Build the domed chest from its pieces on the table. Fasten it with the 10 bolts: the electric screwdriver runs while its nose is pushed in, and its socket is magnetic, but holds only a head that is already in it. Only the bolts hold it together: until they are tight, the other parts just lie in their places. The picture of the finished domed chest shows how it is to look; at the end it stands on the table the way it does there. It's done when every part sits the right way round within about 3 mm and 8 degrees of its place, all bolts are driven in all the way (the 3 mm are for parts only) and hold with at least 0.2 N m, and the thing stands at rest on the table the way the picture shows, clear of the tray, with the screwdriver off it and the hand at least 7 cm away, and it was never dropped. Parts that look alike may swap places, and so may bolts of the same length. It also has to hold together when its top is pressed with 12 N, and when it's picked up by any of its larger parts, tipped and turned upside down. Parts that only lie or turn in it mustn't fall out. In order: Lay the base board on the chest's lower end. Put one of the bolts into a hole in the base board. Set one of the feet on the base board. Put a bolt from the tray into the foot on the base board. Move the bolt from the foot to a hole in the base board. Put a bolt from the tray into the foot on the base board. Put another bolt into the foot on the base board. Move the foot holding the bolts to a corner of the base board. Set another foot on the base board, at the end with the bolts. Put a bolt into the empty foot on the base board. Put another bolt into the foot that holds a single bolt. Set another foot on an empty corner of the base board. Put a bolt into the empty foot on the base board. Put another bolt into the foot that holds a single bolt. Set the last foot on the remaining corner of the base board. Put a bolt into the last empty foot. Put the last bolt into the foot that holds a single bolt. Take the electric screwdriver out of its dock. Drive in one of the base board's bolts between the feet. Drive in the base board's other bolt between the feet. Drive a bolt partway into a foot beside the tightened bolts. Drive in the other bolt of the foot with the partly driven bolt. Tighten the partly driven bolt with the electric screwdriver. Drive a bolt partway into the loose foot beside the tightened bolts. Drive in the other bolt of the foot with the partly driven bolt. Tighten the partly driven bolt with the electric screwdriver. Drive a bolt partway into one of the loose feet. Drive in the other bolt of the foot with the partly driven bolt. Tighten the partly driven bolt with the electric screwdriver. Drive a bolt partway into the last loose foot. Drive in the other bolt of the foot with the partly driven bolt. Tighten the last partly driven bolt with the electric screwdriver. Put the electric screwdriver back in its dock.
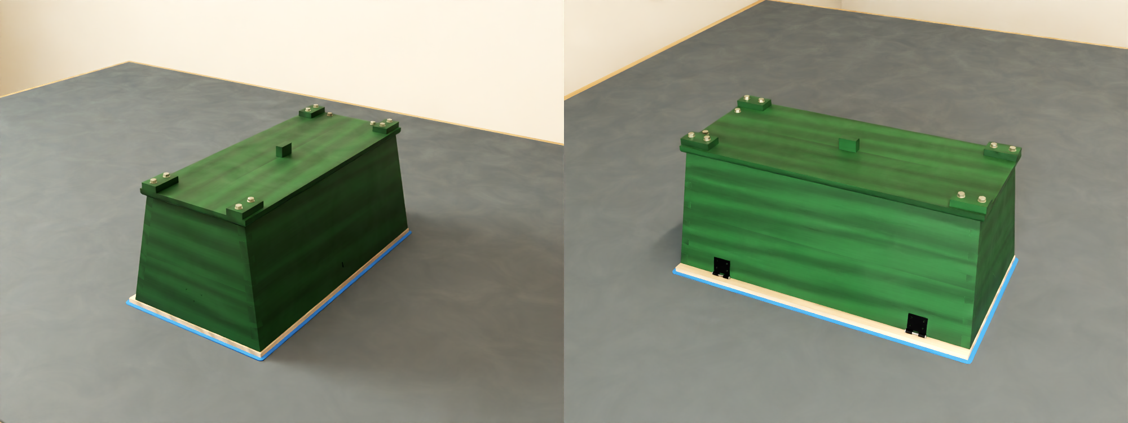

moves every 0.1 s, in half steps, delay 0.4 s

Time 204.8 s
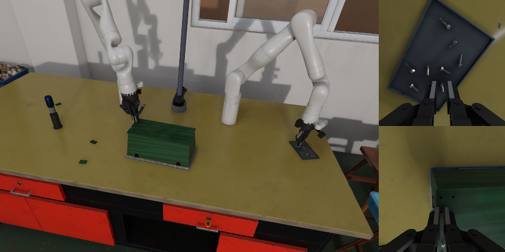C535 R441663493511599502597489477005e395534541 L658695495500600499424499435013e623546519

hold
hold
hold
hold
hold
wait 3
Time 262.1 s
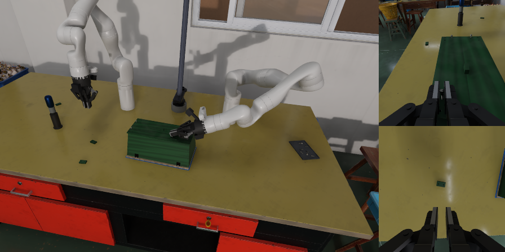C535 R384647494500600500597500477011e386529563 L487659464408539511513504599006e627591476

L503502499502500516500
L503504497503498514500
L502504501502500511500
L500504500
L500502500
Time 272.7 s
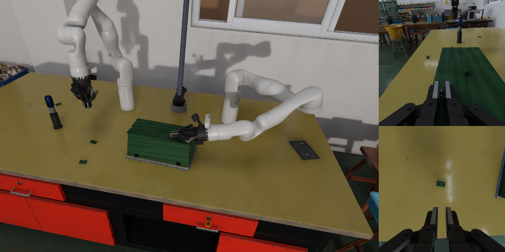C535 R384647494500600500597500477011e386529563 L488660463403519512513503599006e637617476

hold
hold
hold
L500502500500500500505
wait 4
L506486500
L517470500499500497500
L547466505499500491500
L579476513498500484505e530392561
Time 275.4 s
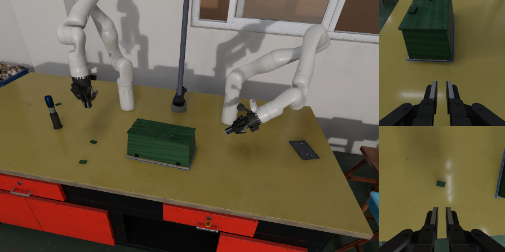C535 R384647494500600500597500477011e386529563 L555662476423564509514503599013e645562525

L612524521499500474500
L612526519497502473500
L614526520497502473500
L614526520497502473500
L616526521497500473500
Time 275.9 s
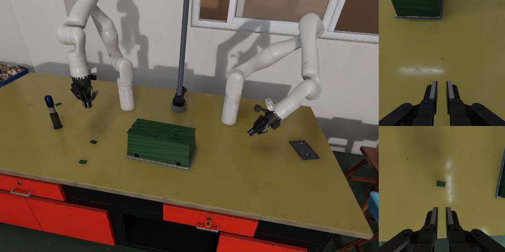C535 R384647494500600500597500477011e386529563 L584668482440580507515503599013e641554537

L613526524497500473500
L612526526497500473500
L613526524497500473500
L615528525497500475500
L614528522497500475500
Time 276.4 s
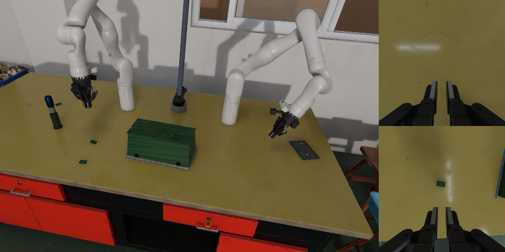C535 R384647494500600500597500477011e386529563 L617676488461592504516502599013e639551545

L612530521497500473500
L607528517497500473500
L602530518497500475500
L580530514499502480500
L550530509499502487500
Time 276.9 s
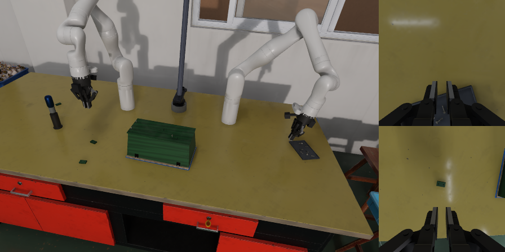C535 R384647494500600500597500477011e386529563 L644682494480598502516501599013e640551548

L523528502
L508526501
L503520499
L501512498
L500508500
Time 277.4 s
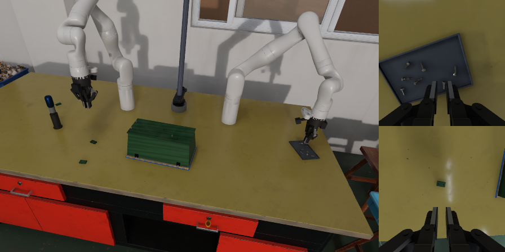C535 R384647494500600500597500477011e386529563 L666690498498600500517500599013e643554548

hold
hold
hold
hold
hold
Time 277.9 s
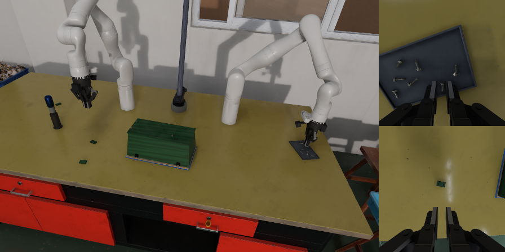C535 R384647494500600500597500477011e386529563 L668695498499600500517500599013e645556547

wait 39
L500502500
L500506500500498500500
L500510500
L500512500
L497510501
L496508500
L494504500
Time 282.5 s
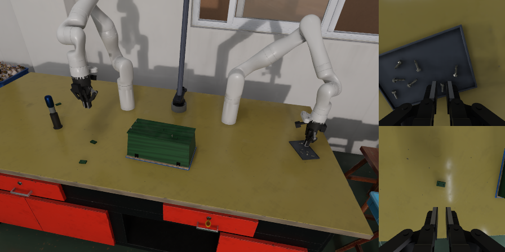C535 R384647494500600500597500477011e386529563 L668695498499600500516500599013e645556546

hold
L498500499
hold
L500500500500500500487
hold
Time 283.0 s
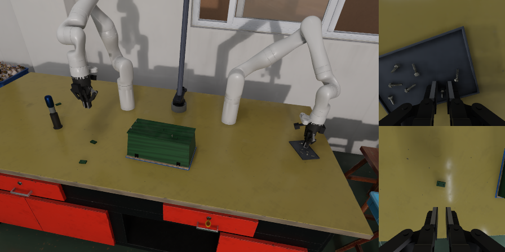C535 R384647494500600500597500477011e386529563 L667698498499600500516500599013e646557545

hold
hold
hold
hold
hold
hold
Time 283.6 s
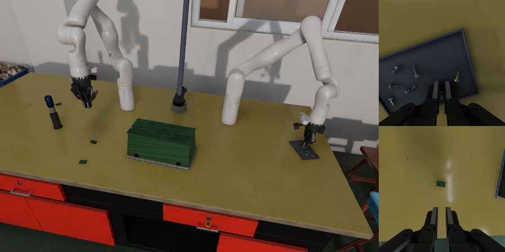C535 R384647494500600500597500477011e386529563 L667698498499600500516500599006e646557545

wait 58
L498496499
L496478500
L484462498501500503500
L454458491503500508500
L422466485505500515500
L401466479504500519500
L393466478505500521500
L392466476505502521500
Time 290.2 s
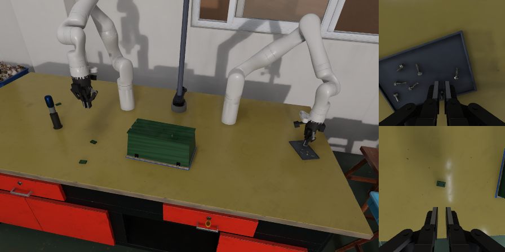C535 R384647494500600500597500477011e386529563 L665693498499600500516500599006e644554546

L390468475504502523500
L392470476504502523500
L389472477504500523500
L391470478505500521500
L391470478505502521500
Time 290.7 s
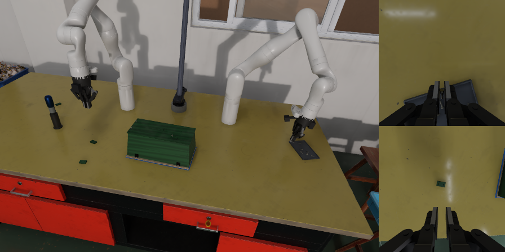C535 R384647494500600500597500477011e386529563 L641684493484599504516499599006e638549544

L392470476504502523500
L391472478504500523500
L391472478504500523500
L390472479504500523500
L393474478504502523500
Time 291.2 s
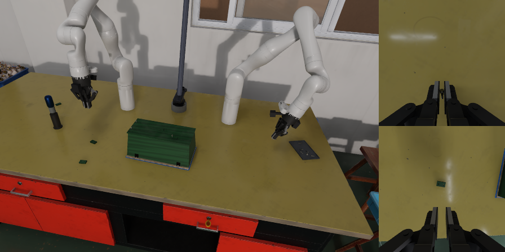C535 R384647494500600500597500477011e386529563 L609675486464593508518498598006e634548538

L393474478504502523500
L393474478504500523500
L393474478503500520500
L392476476503500520500
L392474474504500523500
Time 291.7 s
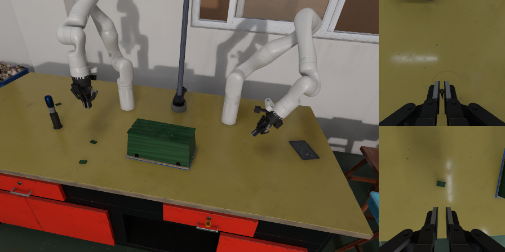C535 R384647494500600500597500477011e386529563 L584668481449585512519498598006e634549532

L390474475504500523500
L390476475502500522500
L389476477502500522500
L392476476502498522500
L393476476504498523500
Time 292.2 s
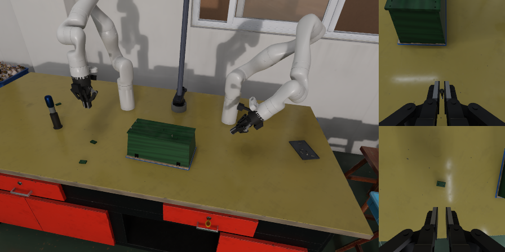C535 R384647494500600500597500477011e386529563 L556661475434574516520497598006e635554520

L393478476505500521500
L393482476503500520500
L391488478502500522500
L393492472502498522500
L400496475503498520500
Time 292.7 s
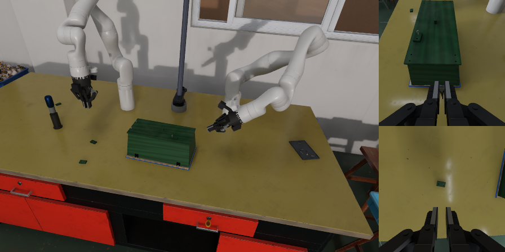C535 R384647494500600500597500477011e386529563 L527655469422559518521498598006e634563504

L422506481502498516500
L447516488500498511500
L472520494
L487518499
L498516499e498506495
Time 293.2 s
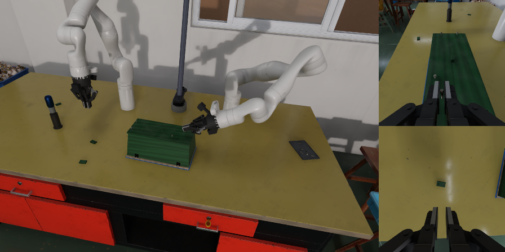C535 R384647494500600500597500477011e386529563 L499651463412543521522498597006e628578484

L497510501
hold
L499502502
hold
hold
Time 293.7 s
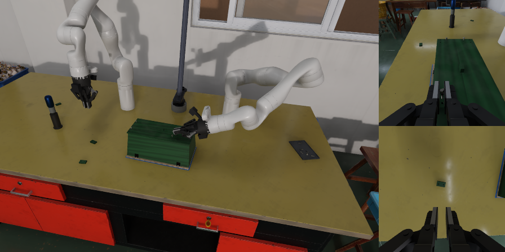C535 R384647494500600500597500477011e386529563 L491655462410539520522499598006e626587477

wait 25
L503504499
L503508499
L503510499
L502510501
L502510501
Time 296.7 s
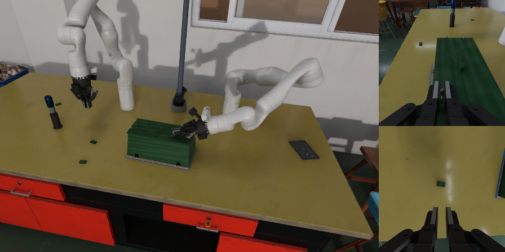C535 R384647494500600500597500477011e386529563 L491656462410539520521499598006e626587477

L500508500
L500504500
L500504500
hold
L497502501
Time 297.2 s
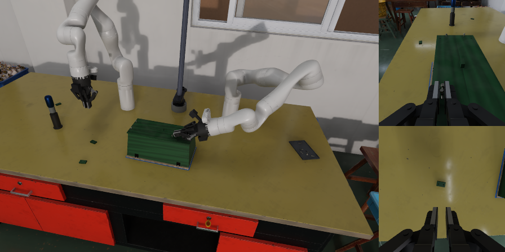C535 R384647494500600500597500477011e386529563 L492658462410539520521499598006e626589477

L496502500
L496504500
L497504501500500504500
L502502501501500515500
L506504500501500520500
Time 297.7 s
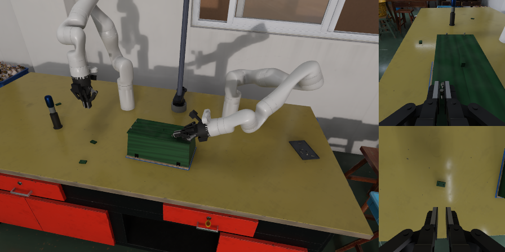C535 R384647494500600500597500477011e386529563 L492659462410539520521499598006e626589476

L507506498501500520500
L503504497502500518500
L503504499503500514500
L502504501504500512500
hold
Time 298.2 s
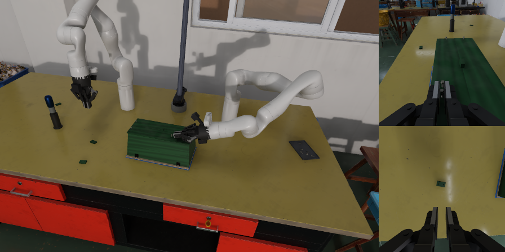C535 R384647494500600500597500477011e386529563 L492660462406529520522501598006e632603475

L500502500501500503500
hold
hold
hold
L500502500500500500500
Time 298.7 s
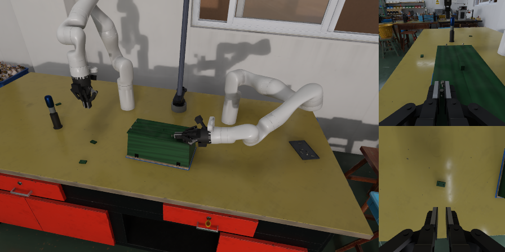C535 R384647494500600500597500477011e386529563 L493660462404520521521501598006e636613475

hold
hold
hold
hold
hold
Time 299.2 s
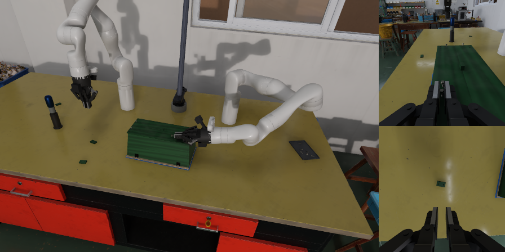C535 R384647494500600500597500477011e386529563 L493660462404519521521501598006e636613475

hold
hold
hold
hold
hold
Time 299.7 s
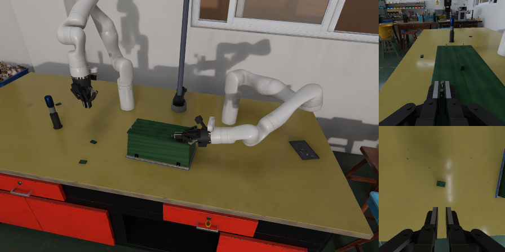C535 R384647494500600500597500477011e386529563 L493660462404519521521501598006e636613475

hold
hold
hold
hold
hold
hold
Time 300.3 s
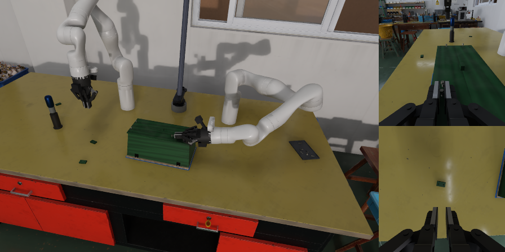C535 R384647494500600500597500477011e386529563 L493660462404519521521501598006e636613475

hold
hold
hold
hold
hold
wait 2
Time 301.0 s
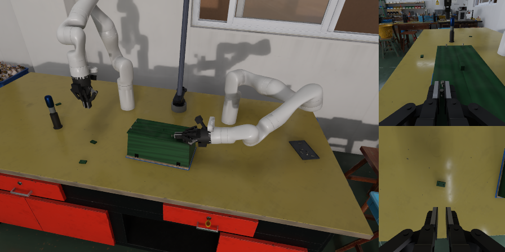C535 R384647494500600500597500477011e386529563 L493660462404519521521501598006e636613475

hold
hold
hold
hold
hold
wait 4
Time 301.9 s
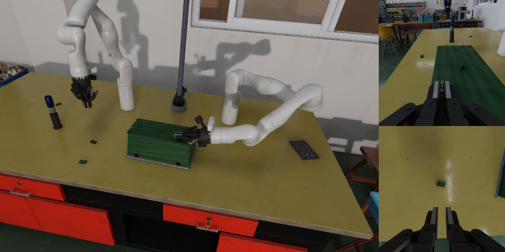C535 R384647494500600500597500477011e386529563 L493660462404519521521501598006e636613475

hold
hold
hold
hold
hold
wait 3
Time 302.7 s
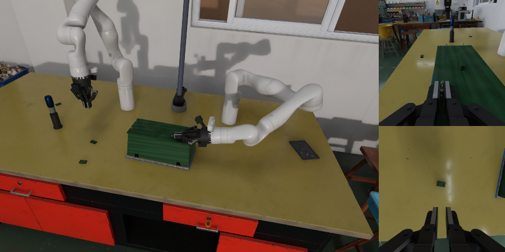C535 R384647494500600500597500477011e386529563 L493660462404519521521501598006e636613475

hold
hold
hold
hold
hold
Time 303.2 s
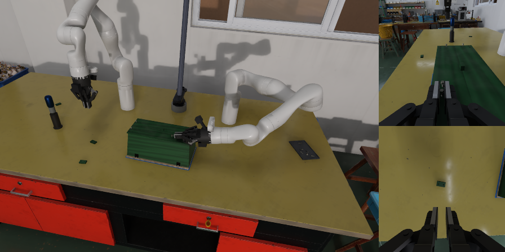C535 R384647494500600500597500477011e386529563 L493660462404519521521501598006e636613475

hold
hold
hold
hold
hold
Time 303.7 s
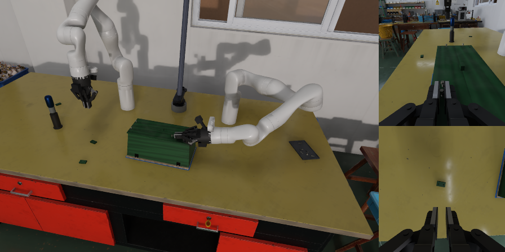C535 R384647494500600500597500477011e386529563 L493660462404519521521501598006e636613475

hold
hold
hold
hold
hold
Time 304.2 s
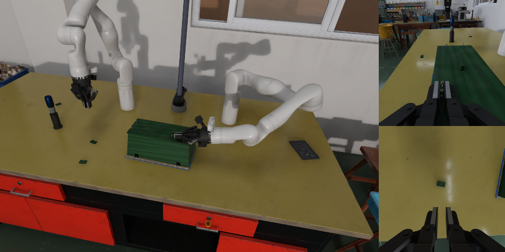C535 R384647494500600500597500477011e386529563 L493660462404519521521501598006e636613475

hold
hold
hold
L500502500500500500514
L500502500500500500505
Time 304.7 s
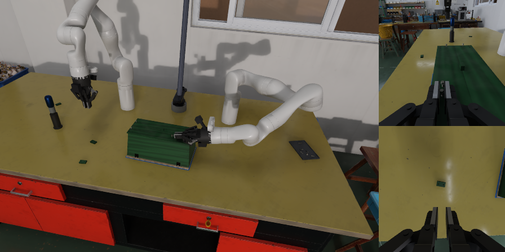C535 R384647494500600500597500477011e386529563 L493660462404519521521501598006e636613475

hold
hold
hold
hold
R504500500 L503498499
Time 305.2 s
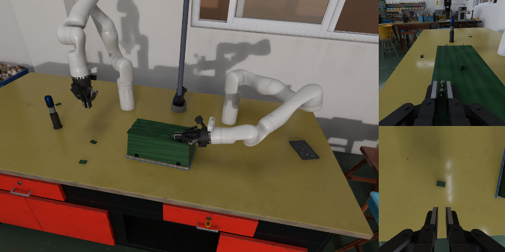C535 R384647494500600500597500477011e386529563 L493661462404519521521501598020e636614475

R522498493500492500500 L507484498
R545494487500482500519 L519468496500500496500
R574492479500470500500 L542460497499500487500
R595492474500462500500 L565462497497500475500
R606494468500458500500 L584468498495502464500
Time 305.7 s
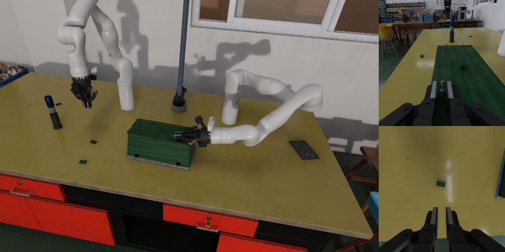C535 R384647494500600500597500477011e386529563 L493661462404519521522501598011e636614475

R605494465500458500500 L594472502491504456500e464320578
R607496466500456500500 L600478502490504449500
R607498466500456500500 L601480504488504442500
R609502467500456500500e512524430 L605482506486506435500
R608502469500456500500 L607482507483506432500
